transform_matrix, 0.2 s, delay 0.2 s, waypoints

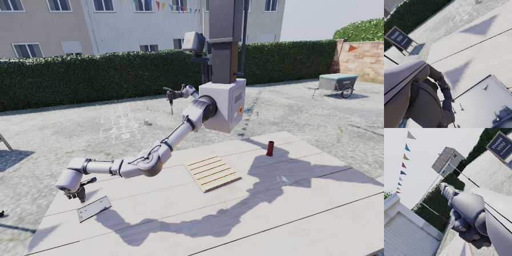R 568 -181 392, -30 95 3, 95 30 6, 0, tips 65 95 80, 21 35 64, 5 32 59, -11 30 56, -27 40 69. L 441 692 85, 0 0 -100, -94 33 0, 0, tips 16 -42 107, 21 -52 108, 5 -44 67, -12 -41 59, -27 -39 54. Base. Camera -372 941 734, 49 -77 -41, -85 -52 -5
right matrix: -0.045 0.953 -0.299 0.568 -0.046 0.297 0.954 -0.181 0.998 0.056 0.030 0.392; gripper: 0.000; thumb: 0.065 0.095 0.080; index: 0.021 0.035 0.064; middle: 0.005 0.032 0.059; ring: -0.011 0.030 0.056; little: -0.027 0.040 0.069
left matrix: -0.332 -0.943 0.004 0.441 -0.943 0.332 0.000 0.692 -0.001 -0.004 -1.000 0.085; gripper: 0.000; thumb: 0.016 -0.042 0.107; index: 0.021 -0.052 0.108; middle: 0.005 -0.044 0.067; ring: -0.012 -0.041 0.059; little: -0.027 -0.039 0.054
base: 0.000 0.000 0.000

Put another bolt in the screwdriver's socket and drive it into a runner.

right matrix: -0.047 0.953 -0.300 0.568 -0.040 0.298 0.954 -0.181 0.998 0.057 0.024 0.406; thumb: 0.064 0.096 0.080; index: 0.021 0.037 0.061; middle: 0.005 0.036 0.056; ring: -0.011 0.031 0.054; little: -0.028 0.041 0.068
left matrix: -0.318 -0.948 0.001 0.441 -0.948 0.318 -0.003 0.692 0.002 -0.001 -1.000 0.099; gripper: 0.001; thumb: 0.017 -0.044 0.106; index: 0.021 -0.050 0.107; middle: 0.005 -0.044 0.066; little: -0.028 -0.039 0.053
